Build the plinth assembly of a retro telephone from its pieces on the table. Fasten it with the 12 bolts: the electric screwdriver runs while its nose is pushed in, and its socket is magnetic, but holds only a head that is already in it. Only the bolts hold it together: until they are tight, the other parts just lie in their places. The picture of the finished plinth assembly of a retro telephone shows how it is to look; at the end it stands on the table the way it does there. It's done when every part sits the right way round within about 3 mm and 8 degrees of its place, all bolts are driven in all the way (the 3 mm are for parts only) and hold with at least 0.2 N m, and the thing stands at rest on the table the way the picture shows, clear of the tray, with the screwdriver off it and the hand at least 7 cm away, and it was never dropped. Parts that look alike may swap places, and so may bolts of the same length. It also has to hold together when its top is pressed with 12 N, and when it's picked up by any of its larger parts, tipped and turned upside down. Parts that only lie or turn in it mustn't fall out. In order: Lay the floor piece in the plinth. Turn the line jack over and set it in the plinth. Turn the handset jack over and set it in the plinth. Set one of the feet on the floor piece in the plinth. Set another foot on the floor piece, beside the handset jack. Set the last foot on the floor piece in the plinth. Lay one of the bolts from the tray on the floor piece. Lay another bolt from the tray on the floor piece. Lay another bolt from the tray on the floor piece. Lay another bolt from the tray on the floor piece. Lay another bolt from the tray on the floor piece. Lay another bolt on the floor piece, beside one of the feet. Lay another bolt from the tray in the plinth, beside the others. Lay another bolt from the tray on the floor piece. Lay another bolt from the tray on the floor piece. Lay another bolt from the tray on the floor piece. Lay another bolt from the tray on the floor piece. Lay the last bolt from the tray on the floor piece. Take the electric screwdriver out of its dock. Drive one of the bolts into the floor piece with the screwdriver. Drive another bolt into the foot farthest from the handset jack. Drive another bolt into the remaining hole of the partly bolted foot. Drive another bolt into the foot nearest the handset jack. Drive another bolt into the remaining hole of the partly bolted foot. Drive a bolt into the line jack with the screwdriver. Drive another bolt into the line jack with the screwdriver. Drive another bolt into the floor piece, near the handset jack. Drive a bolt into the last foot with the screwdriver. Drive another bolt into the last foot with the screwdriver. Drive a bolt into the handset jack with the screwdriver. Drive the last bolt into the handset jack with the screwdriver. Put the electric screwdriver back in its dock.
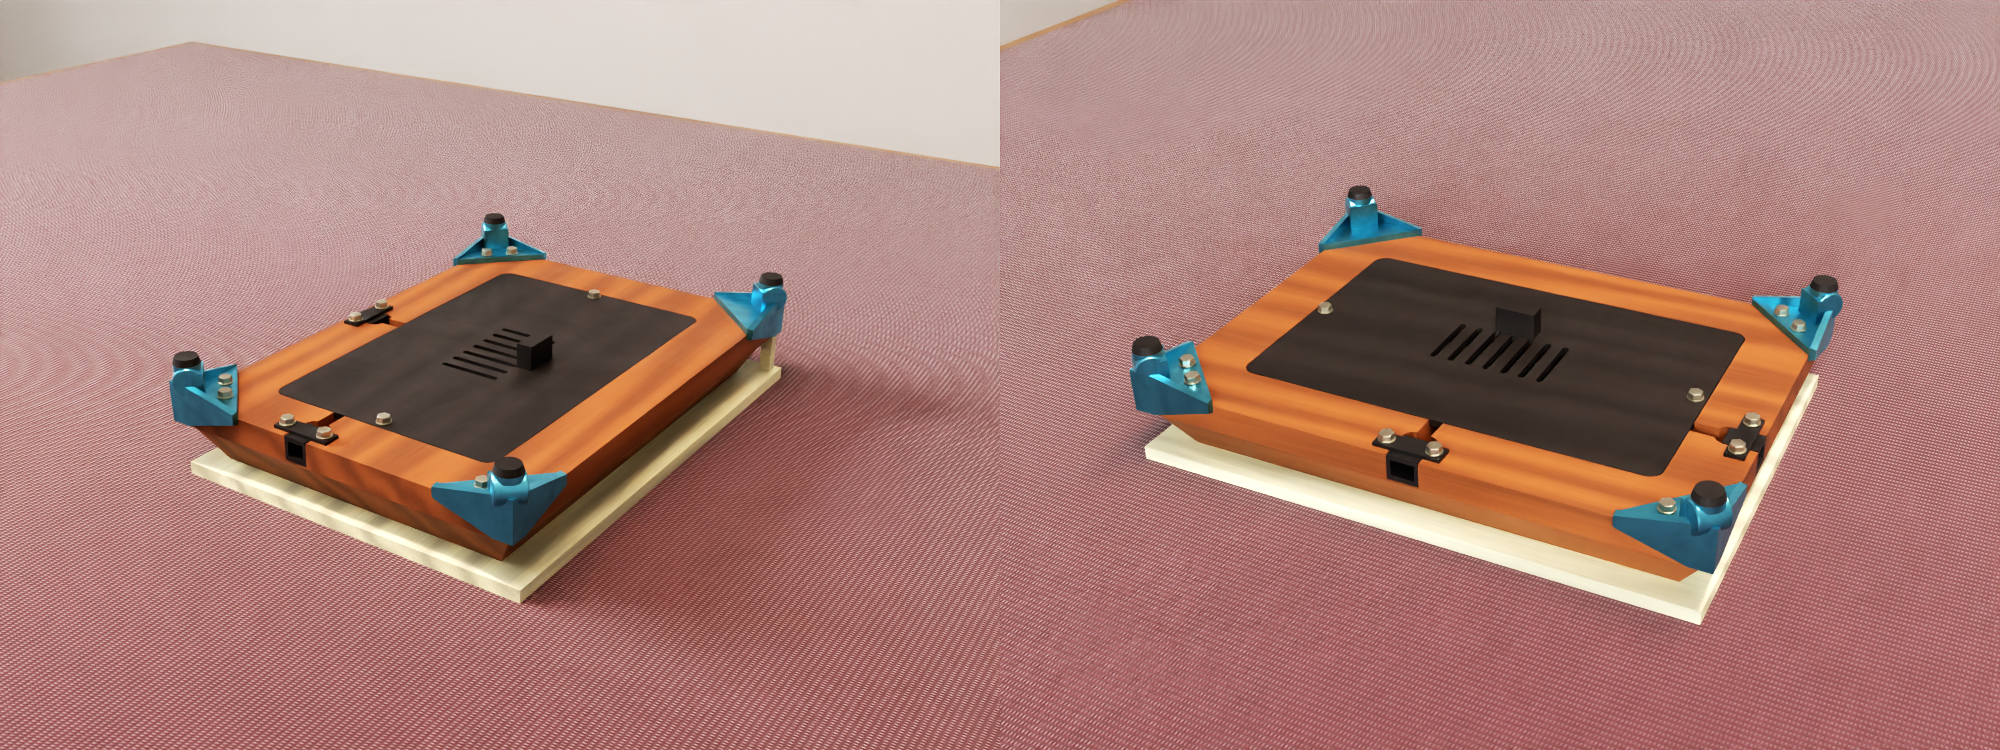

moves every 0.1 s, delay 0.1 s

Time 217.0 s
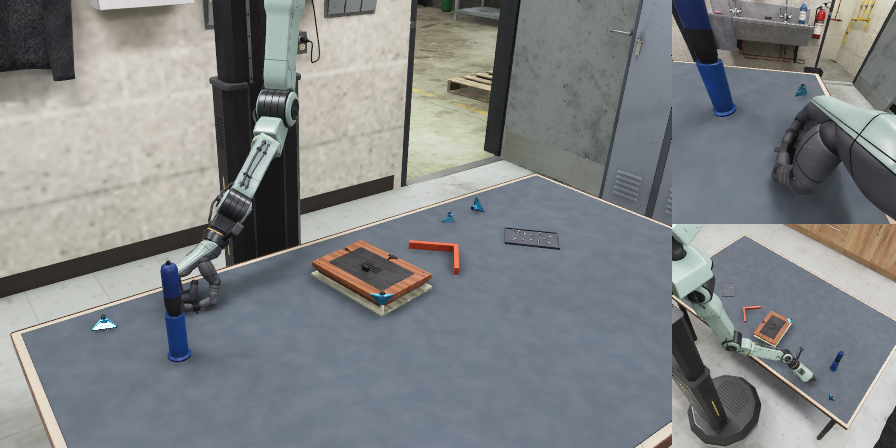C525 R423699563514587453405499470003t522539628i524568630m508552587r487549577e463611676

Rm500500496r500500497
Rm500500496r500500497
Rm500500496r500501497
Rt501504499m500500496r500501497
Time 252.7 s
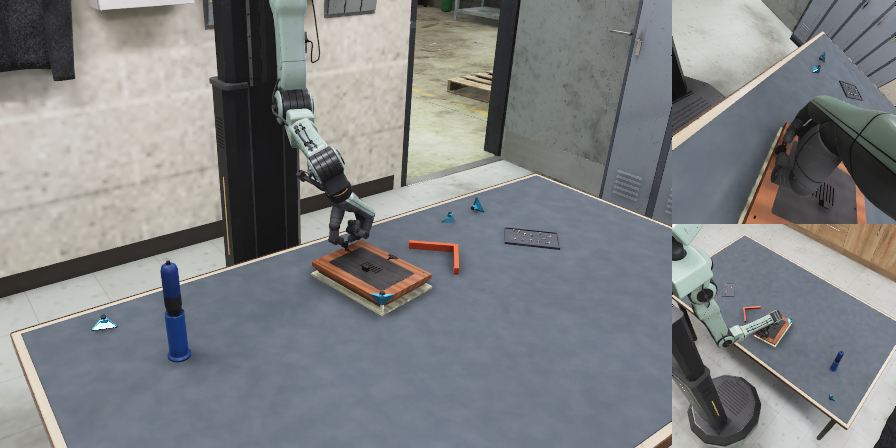C525 R509686624488599490576516564009t522536629i524575630m508553578r487551569e473613687

R500502500498500502500
R500503500
R500503500
R500502501
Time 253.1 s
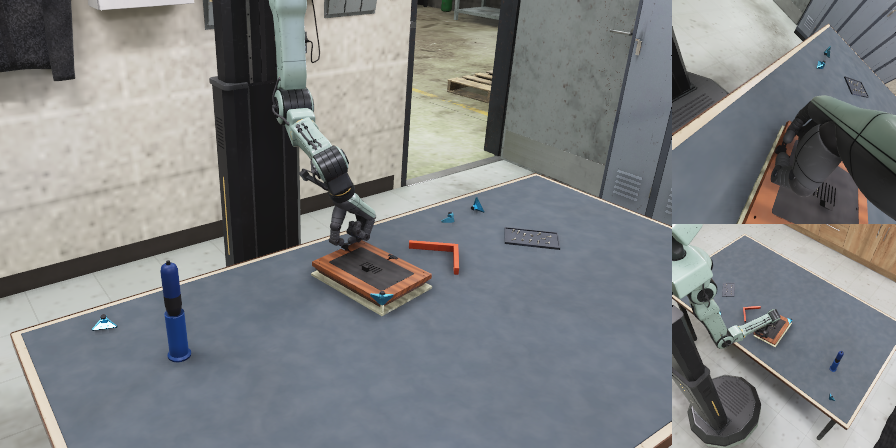C525 R509688624485598487575520563009t522536629i524575630m508553578r487551569e473613688

R501501501
R502500502
R502501501501500499500
R501501501502500497500t501504498i501496499
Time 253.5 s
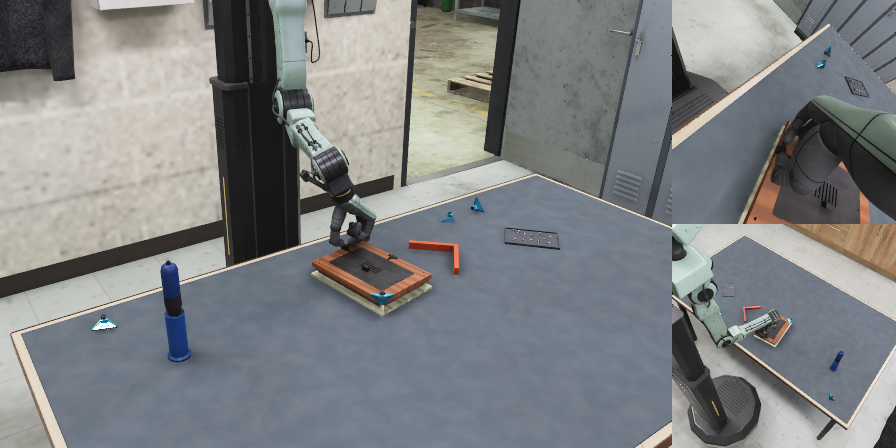C525 R509688624485598487575520563009t522535629i524574630m508553578r487551569e473613688

R500501500504500495500
R499501499505500495500
R499501499505500495500t500504499i500497499
R499501499505500495500
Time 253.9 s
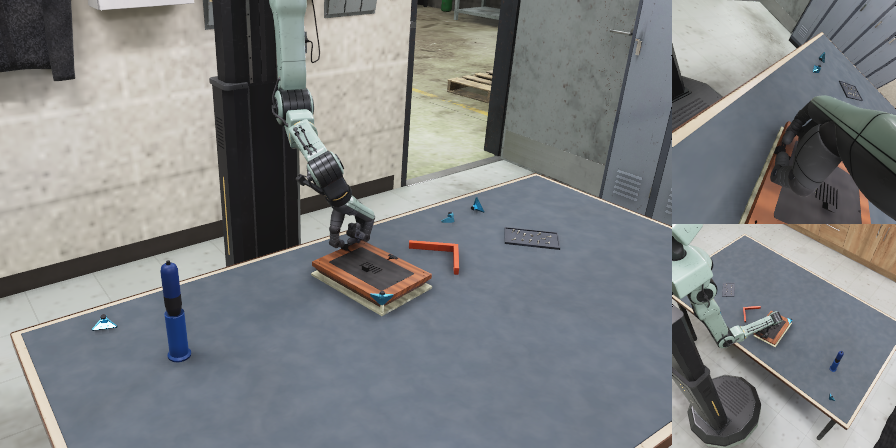C525 R510689624491599492576512564007t522536628i524572630m508553578r487551569e473613685

R499500499504500496500
R499500499504500497500
R499501500503500497500t501505499
hold
